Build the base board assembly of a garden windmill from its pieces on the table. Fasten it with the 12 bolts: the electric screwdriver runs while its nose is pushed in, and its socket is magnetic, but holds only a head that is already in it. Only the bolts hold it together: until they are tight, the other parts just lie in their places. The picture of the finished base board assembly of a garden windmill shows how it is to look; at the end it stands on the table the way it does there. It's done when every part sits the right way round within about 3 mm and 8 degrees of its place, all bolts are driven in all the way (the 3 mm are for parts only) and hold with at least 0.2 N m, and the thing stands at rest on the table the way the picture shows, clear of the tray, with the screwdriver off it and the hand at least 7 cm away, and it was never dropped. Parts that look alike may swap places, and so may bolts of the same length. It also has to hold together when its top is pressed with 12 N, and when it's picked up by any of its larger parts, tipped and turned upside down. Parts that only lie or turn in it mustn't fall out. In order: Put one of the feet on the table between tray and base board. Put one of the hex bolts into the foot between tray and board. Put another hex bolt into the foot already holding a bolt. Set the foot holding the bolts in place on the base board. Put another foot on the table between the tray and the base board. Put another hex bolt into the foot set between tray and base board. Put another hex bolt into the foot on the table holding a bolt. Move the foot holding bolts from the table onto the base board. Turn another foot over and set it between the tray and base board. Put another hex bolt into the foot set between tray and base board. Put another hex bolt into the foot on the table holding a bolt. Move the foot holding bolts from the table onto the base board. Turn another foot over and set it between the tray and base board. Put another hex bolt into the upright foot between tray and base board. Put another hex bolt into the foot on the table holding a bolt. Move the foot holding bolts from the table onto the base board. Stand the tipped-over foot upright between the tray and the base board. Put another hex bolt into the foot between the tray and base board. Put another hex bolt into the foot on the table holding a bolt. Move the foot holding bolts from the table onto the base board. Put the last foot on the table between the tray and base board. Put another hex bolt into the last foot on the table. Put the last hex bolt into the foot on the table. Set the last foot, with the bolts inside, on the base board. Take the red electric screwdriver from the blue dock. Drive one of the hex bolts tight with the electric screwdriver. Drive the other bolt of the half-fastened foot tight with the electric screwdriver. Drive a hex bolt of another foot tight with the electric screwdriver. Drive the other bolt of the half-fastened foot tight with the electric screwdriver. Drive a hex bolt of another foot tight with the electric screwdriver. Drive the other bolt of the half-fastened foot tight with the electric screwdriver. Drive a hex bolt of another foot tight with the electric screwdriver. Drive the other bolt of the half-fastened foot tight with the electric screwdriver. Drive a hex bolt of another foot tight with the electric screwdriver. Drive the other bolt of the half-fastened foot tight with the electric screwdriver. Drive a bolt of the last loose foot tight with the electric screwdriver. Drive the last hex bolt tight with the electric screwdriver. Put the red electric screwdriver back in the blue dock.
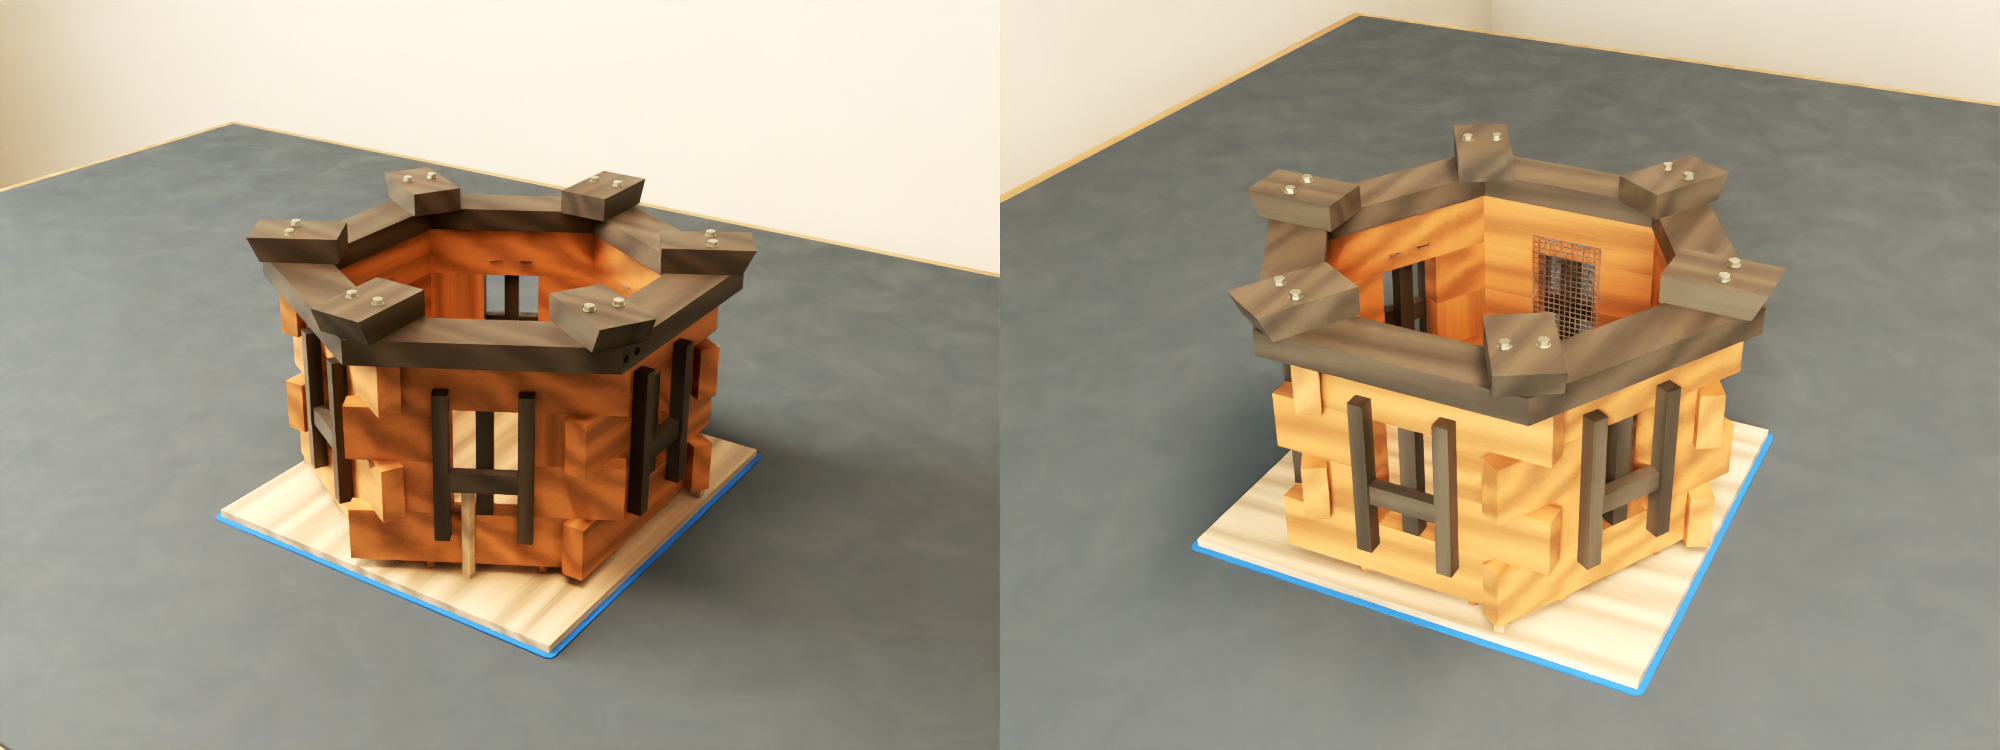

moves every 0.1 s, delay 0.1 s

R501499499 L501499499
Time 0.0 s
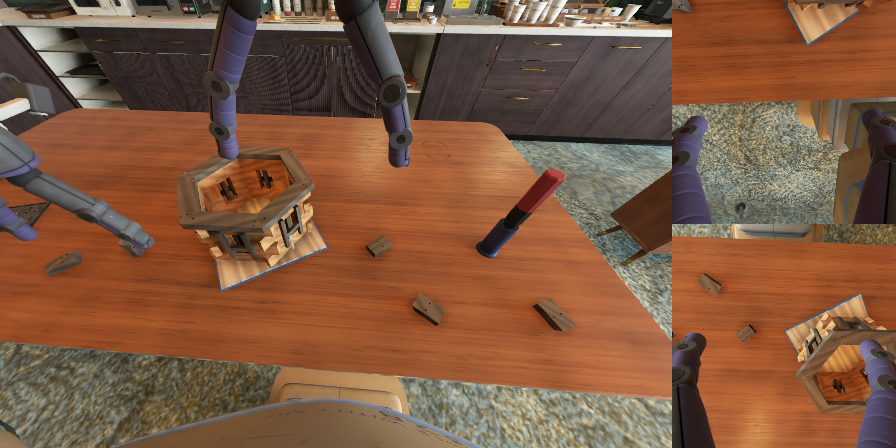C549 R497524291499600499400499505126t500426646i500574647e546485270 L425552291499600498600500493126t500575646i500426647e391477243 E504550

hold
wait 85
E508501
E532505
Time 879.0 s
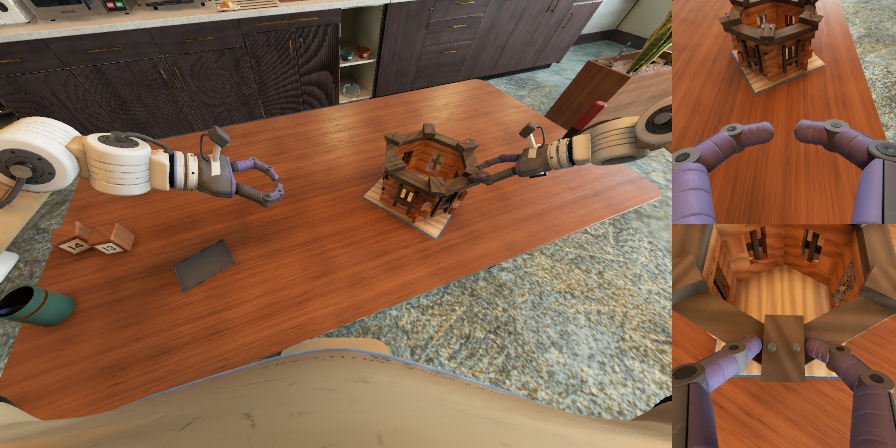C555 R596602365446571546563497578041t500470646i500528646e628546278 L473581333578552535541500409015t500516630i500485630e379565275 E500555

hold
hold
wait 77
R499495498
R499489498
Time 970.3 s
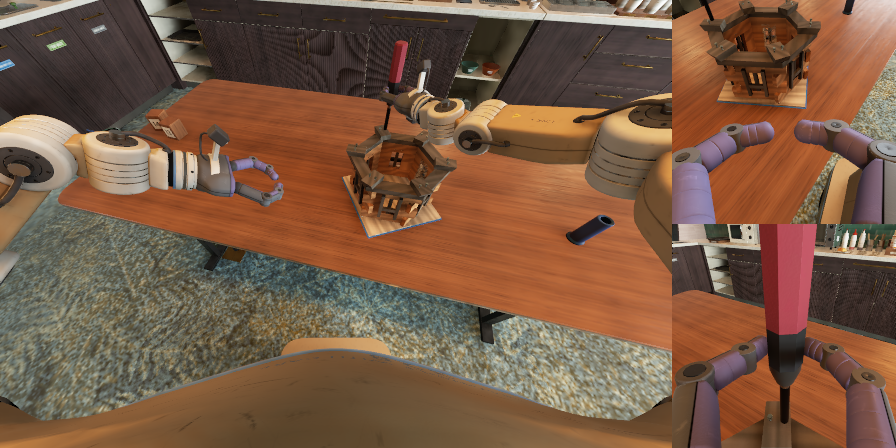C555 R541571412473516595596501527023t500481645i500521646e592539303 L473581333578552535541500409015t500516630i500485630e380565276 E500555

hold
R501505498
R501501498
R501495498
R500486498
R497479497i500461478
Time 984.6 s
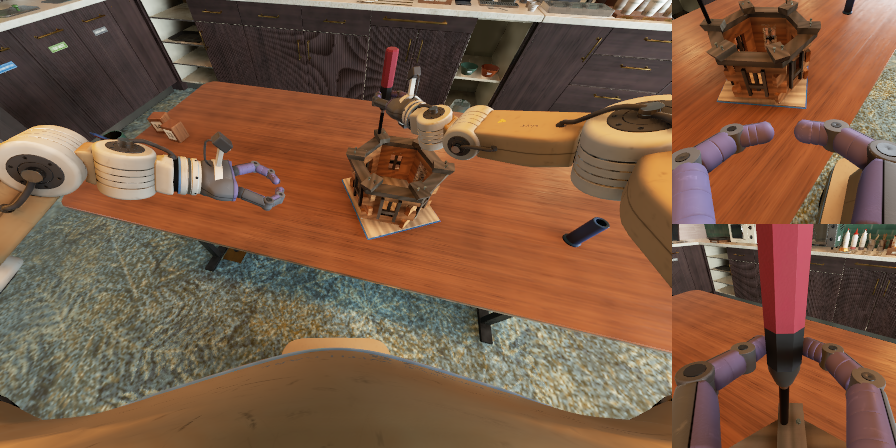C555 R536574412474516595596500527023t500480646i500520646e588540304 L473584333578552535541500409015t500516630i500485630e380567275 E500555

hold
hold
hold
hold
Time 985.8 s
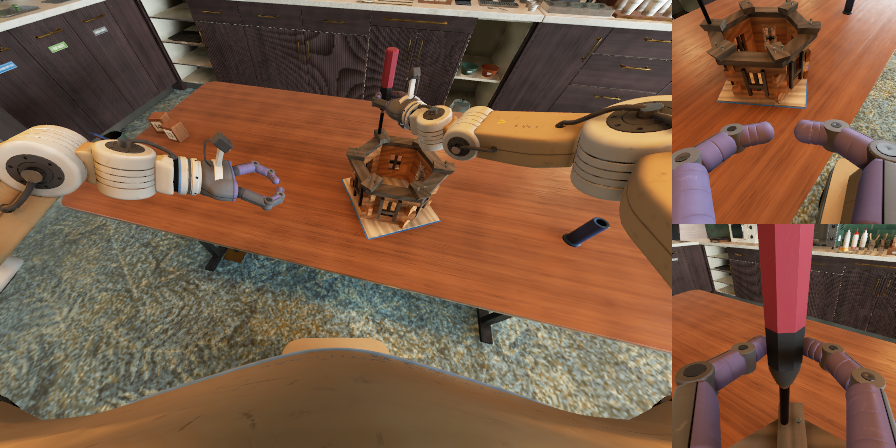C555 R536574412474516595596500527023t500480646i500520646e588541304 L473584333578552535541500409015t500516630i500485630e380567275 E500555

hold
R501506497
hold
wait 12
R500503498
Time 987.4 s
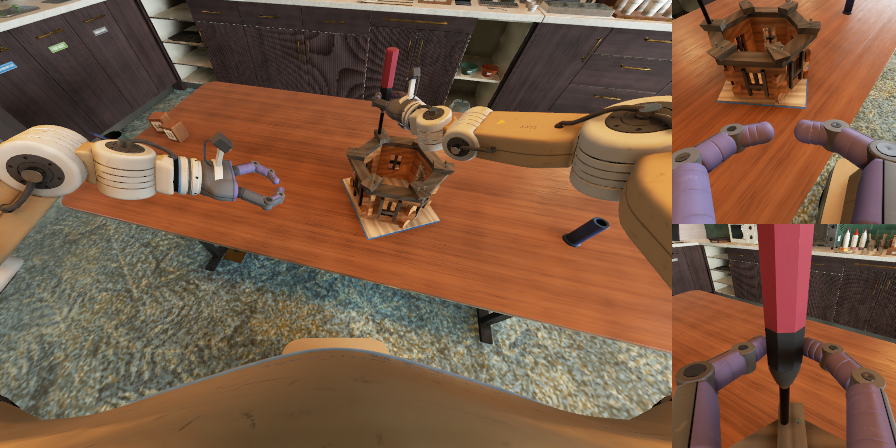C555 R536574412474516595596501527023t500480645i500520646e588541304 L473584333578552535541500409015t500516630i500485630e380567275 E500555

R500498498
R500490498
R501483498
R500471498
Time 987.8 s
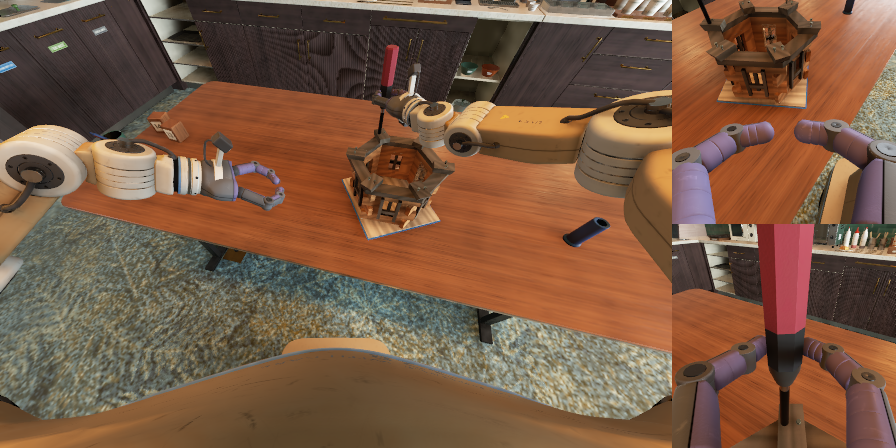C555 R536572411474517595596500527023t500480645i500520646e589538304 L473584333578552535541500409015t500516630i500485630e380567274 E500555

R498457496501500500500
R491458488
R479472476
R468487466501499501500
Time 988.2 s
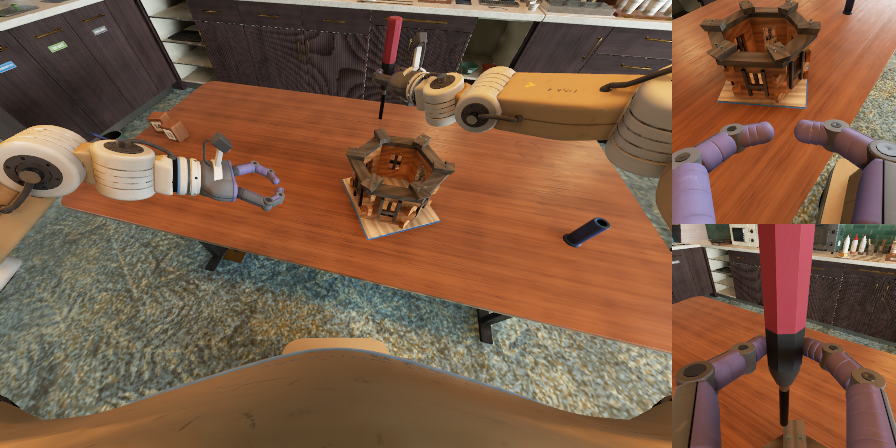C555 R532558407474517595596500527023t500480645i500520646e592529303 L473584333578552535541500409015t500516630i500485630e380567274 E500555

R464497462
R467507465
R474518472
R483524482e484508504
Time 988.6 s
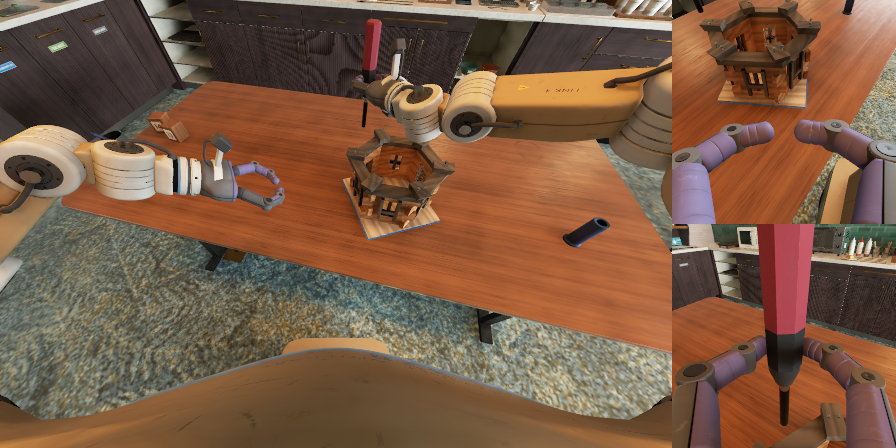C555 R519560394473516595596500527023t500480645i500520646e589529304 L473584333578552535541500409015t500516630i500485630e380567274 E500555

R491521491 Le502500502
R498512497501500500500
R501502498
hold
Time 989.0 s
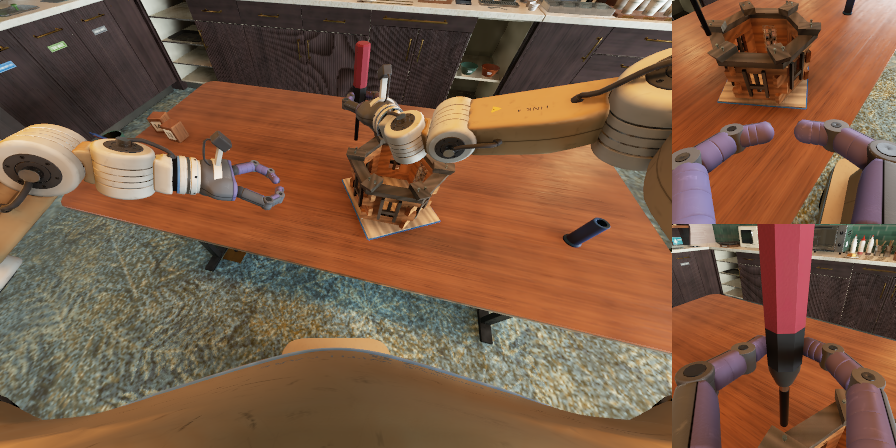C555 R516567391473515595596500527023t500480645i500520646e586530304 L473584333578552535541500409015t500516630i500485630e380567274 E500555

hold
hold
hold
hold
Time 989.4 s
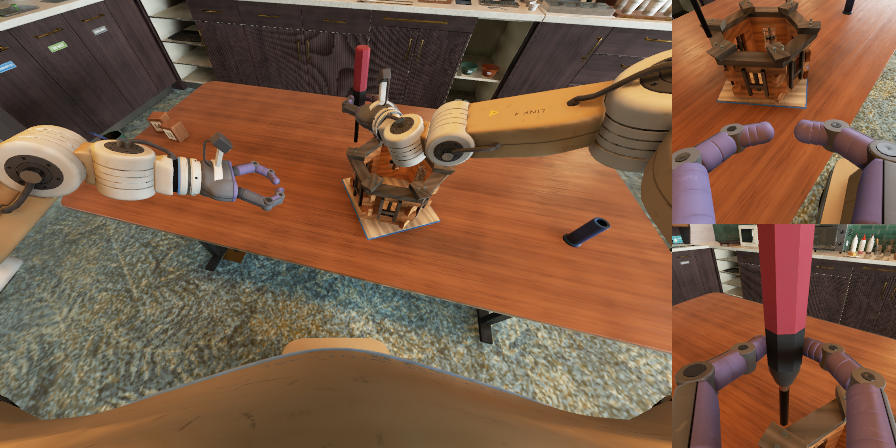C555 R516567391473515595596500527023t500480645i500520646e586530304 L473584333578552535541500409015t500516630i500485630e380567274 E500555

hold
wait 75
R502501496
R503504494
R503506494
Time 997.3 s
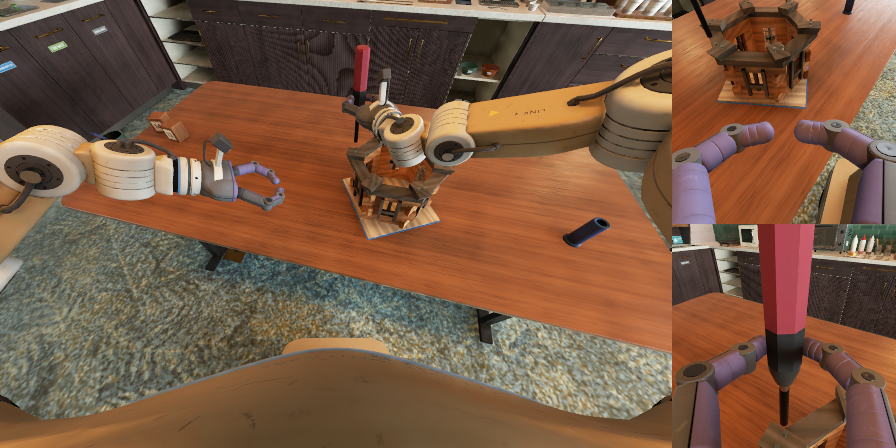C555 R516568391473515595596500528023t500480645i500520646e586530304 L473584333578552535541500409015t500516630i500485630e380567274 E500555

R502505496
hold
hold
hold
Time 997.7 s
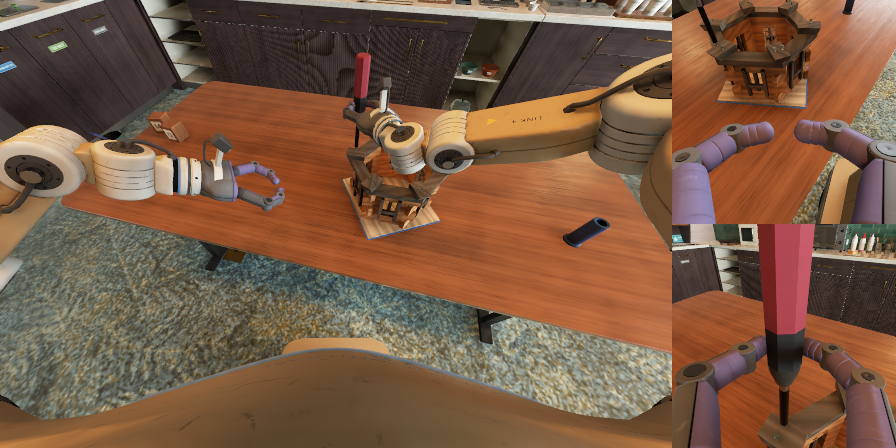C555 R517570390473515595596500528023t500480645i500520646e586531304 L473584333578552535541500409015t500516630i500485630e380567274 E500555

hold
R502498499
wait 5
R501498498
R501499498
hold
R501500499
R501500499
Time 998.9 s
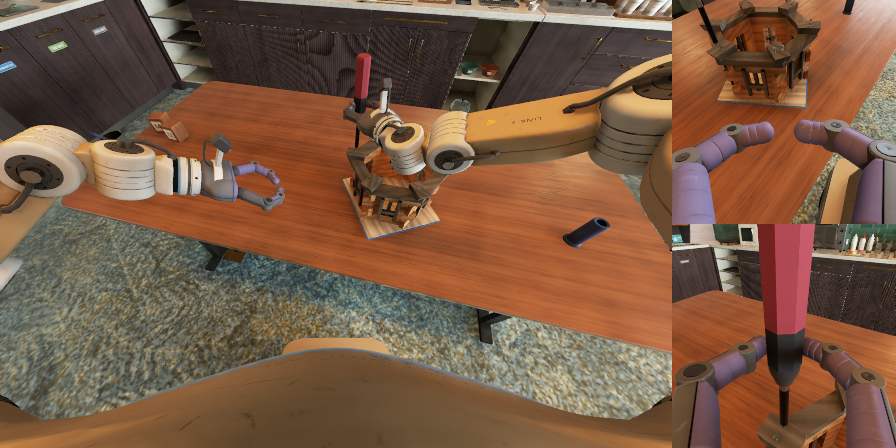C555 R517570390473515595596500527023t500480645i500520646e586531304 L473584333578552535541500409015t500516630i500485630e380567274 E500555

R501500498
hold
hold
hold
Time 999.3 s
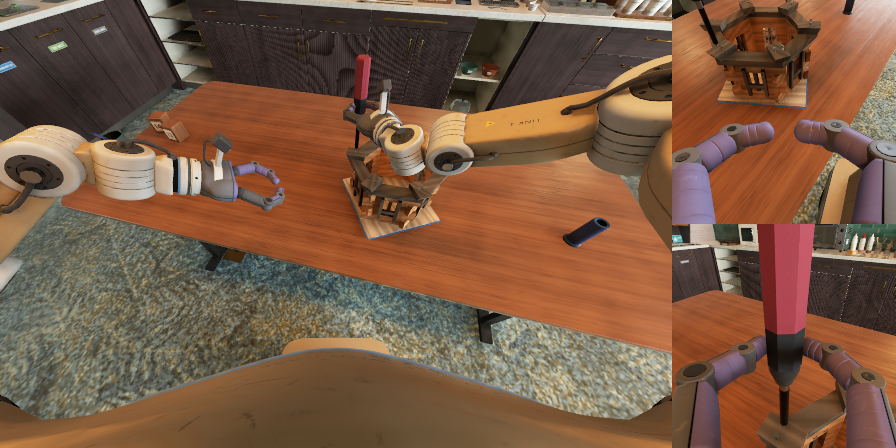C555 R517571390473515595596500528023t500480645i500520646e586531305 L473584333578552535541500409015t500516630i500485630e380567274 E500555

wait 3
R501500498
R500502498
R500503498
R500504498
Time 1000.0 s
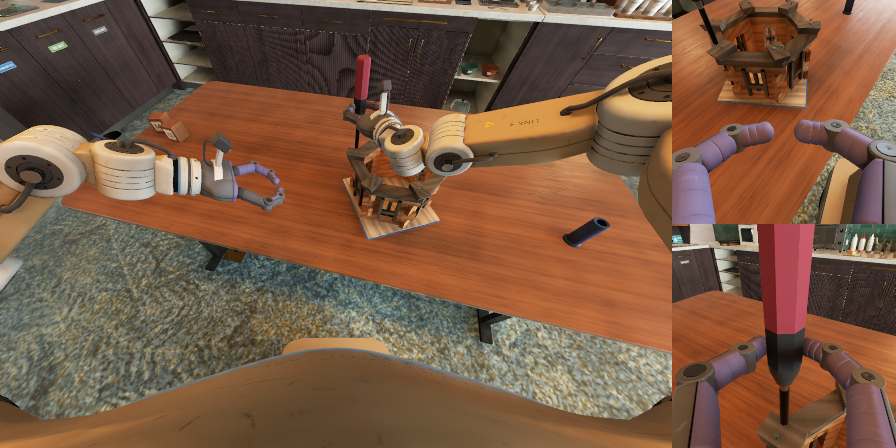C555 R517571390473515595596500527023t500480645i500520646e585531305 L473584333578552535541500409015t500516630i500485630e380567274 E500555

hold
R501503499
R501503499
hold
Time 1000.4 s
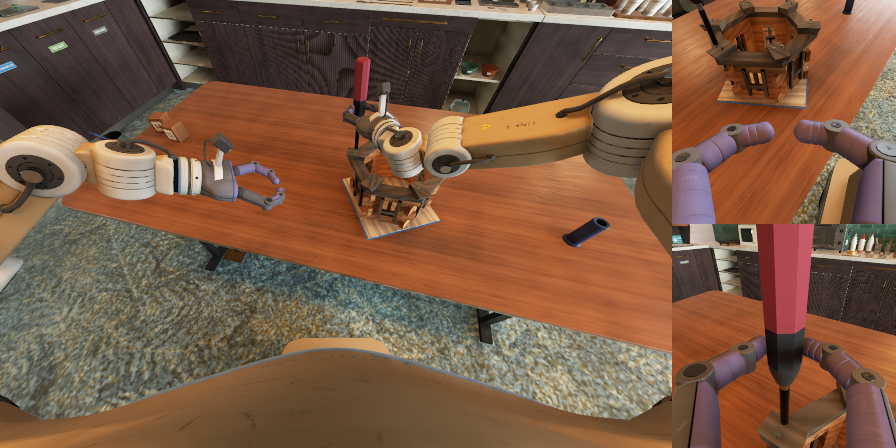C555 R517572390473514595596500527023t500480645i500520646e585532305 L473584333578552535541500409015t500516630i500485630e380567274 E500555

hold
hold
hold
R501502498e495497501
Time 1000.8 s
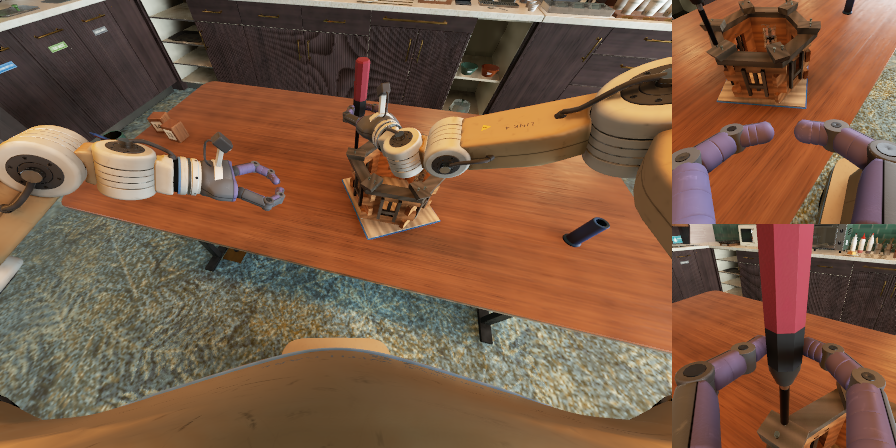C555 R517572390473514595596500527023t500480645i500520646e585532305 L473584333578552535541500409015t500516630i500485630e380567275 E500555

R501503498
hold
R501505498
R501504498
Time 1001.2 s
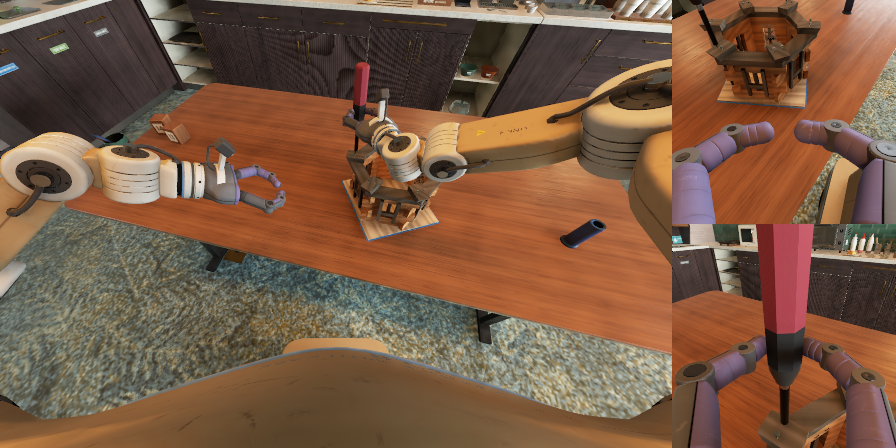C555 R517575390473514595596500527023t500480645i500520646e584533305 L473586333578552535541500409015t500516630i500485630e380568274 E500555

hold
hold
R501504498
hold
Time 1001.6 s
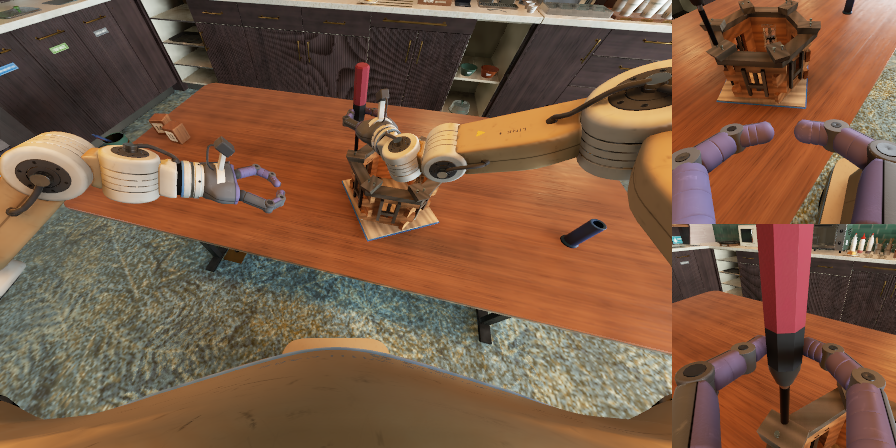C555 R517575390473514595596500527023t500480645i500520646e584533305 L473586333578552535541500409015t500516630i500485630e380568274 E500555

R501504498
R501504498
hold
R501504498
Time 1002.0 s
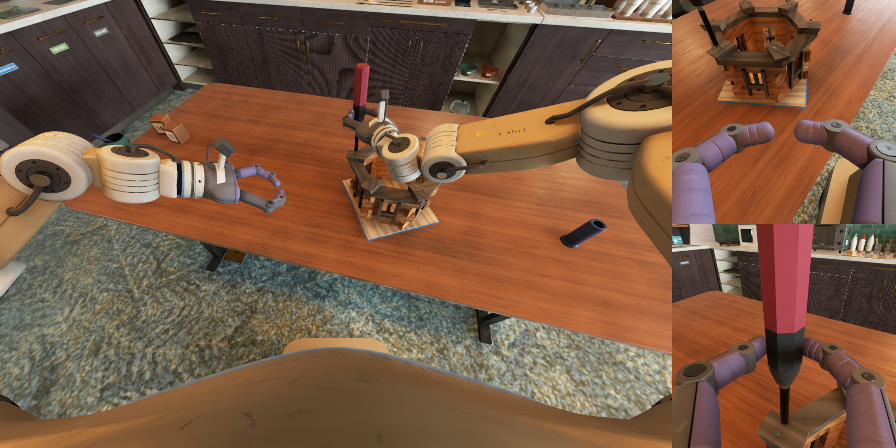C555 R517575390473514595596500527023t500480645i500520646e584533305 L473586333578552535541500409015t500516630i500485630e380568274 E500555

R501505498
hold
hold
hold
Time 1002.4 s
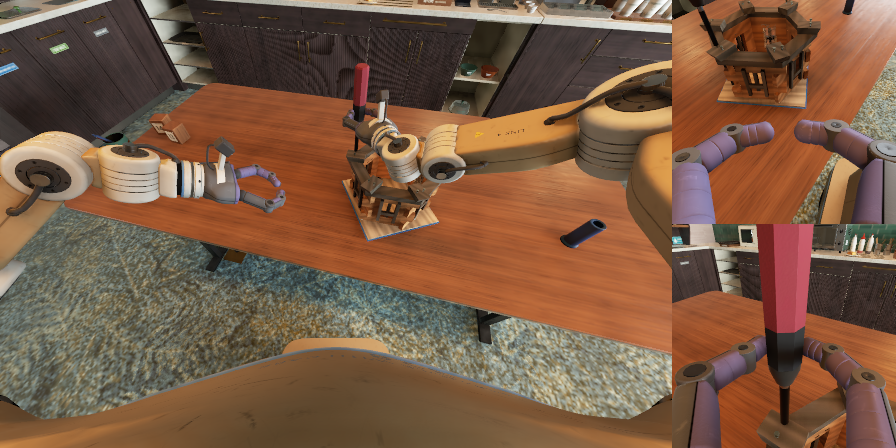C555 R517575391473514595596500527023t500480645i500520646e583533306 L473586334578552535541500409015t500516630i500485630e380568274 E500555

hold
R501504497
hold
hold
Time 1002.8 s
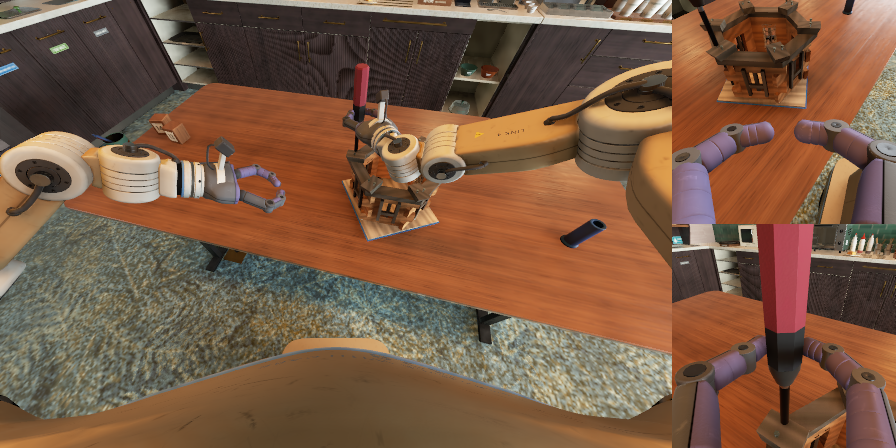C555 R517575390473514595596500527023t500480645i500520646e584533305 L473586334578552535541500409015t500516630i500485630e380568274 E500555

hold
hold
R501504498
hold
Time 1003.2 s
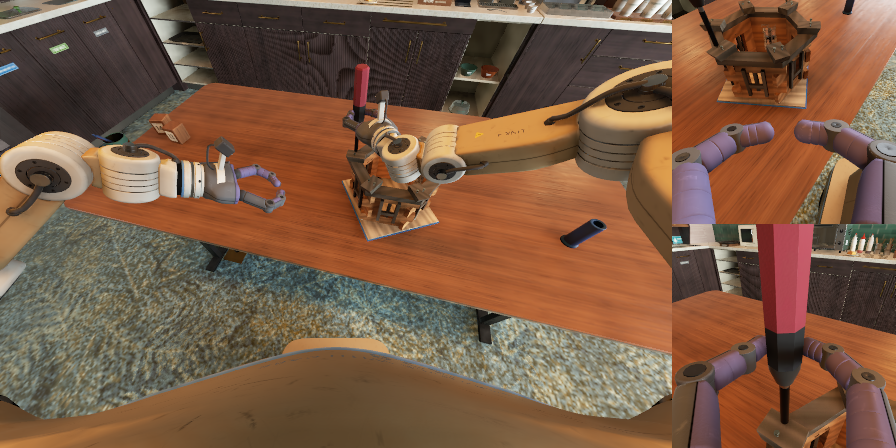C555 R517575390473514595596500527023t500480645i500520646e584533305 L473586333578552535541500409015t500516630i500485630e380568274 E500555

hold
R501504498
hold
R501505498
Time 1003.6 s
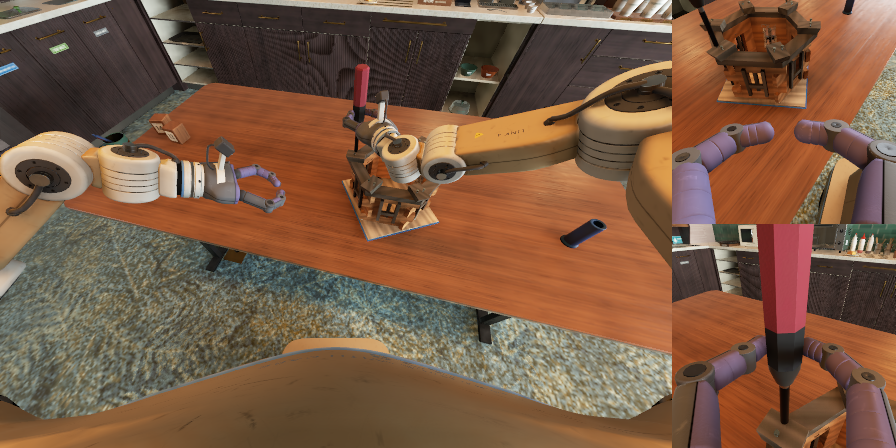C555 R517576390473514595596500527023t500480645i500520646e583534305 L473586333578552535541500409015t500516630i500485630e380568274 E500555

hold
hold
hold
hold
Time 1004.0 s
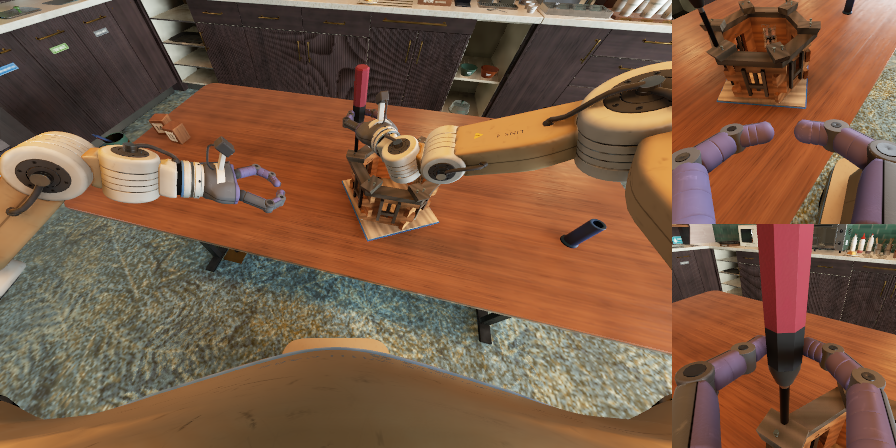C555 R517576391473514595596500527023t500480645i500520646e583534306 L473586334578552535541500409015t500516630i500485630e380568274 E500555

Rt500526488
hold
hold
hold
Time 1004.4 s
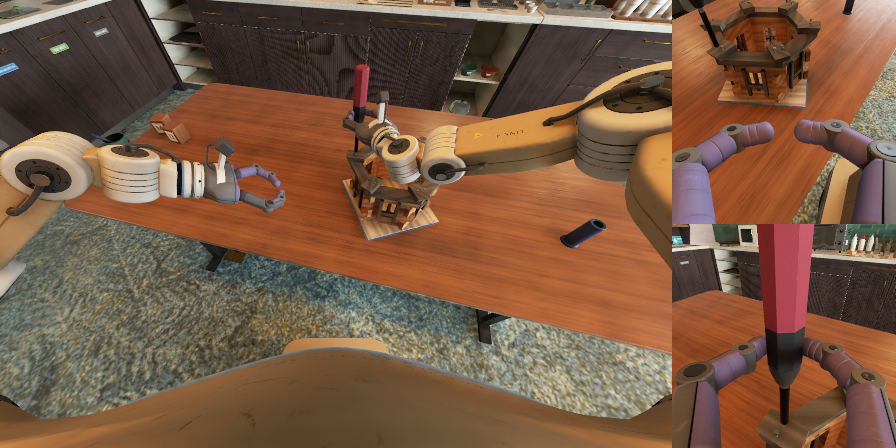C555 R517576391473514595596500527023t500481646i500520646e583534306 L473586334578552535541500409015t500516630i500485630e380568274 E500555

hold
hold
hold
hold
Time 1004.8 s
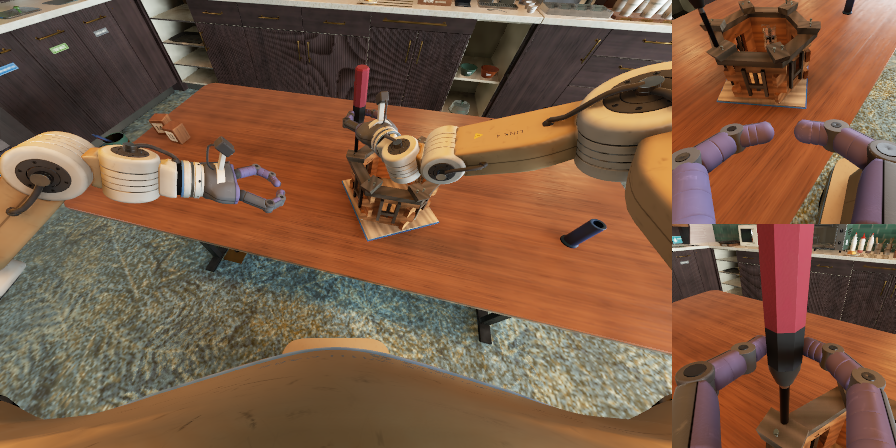C555 R517576390473514595596500527023t500481646i500520646e583534305 L473586333578552535541500409015t500516630i500485630e380568274 E500555

R501504498
hold
hold
R501504497i500462480
